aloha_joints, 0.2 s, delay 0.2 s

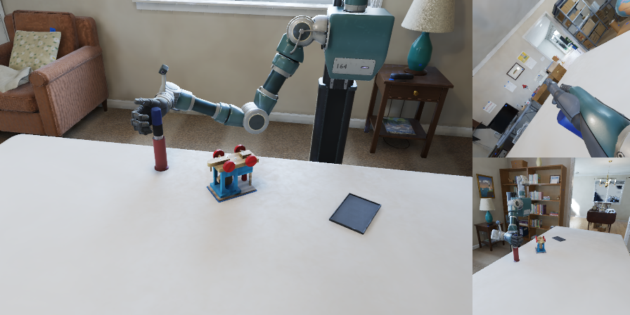R joints 13 22 67 88 79 -74 24, 459 -554 202, 77 64 -1, 64 -77 0, 0, tips 65 96 80, 23 80 105, 4 84 111, -13 78 106, -32 69 91. Torso joints 642. Base. Camera 1398 -189 662, -85 -13 -51, -16 99 1
[0.232, 0.385, 1.167, 1.533, 1.373, -1.298, 0.415, 0.00, 0.065, 0.096, 0.080, 0.023, 0.080, 0.105, 0.004, 0.084, 0.111, -0.013, 0.078, 0.106, -0.032, 0.069, 0.091, 0.642, 0.000, 0.000, 0.000]

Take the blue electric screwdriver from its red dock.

[0.228, 0.365, 1.161, 1.562, 1.368, -1.293, 0.425, 0.00, 0.065, 0.096, 0.079, 0.023, 0.080, 0.105, 0.004, 0.084, 0.111, -0.013, 0.078, 0.106, -0.032, 0.069, 0.091, 0.642, 0.000, 0.000, 0.000]
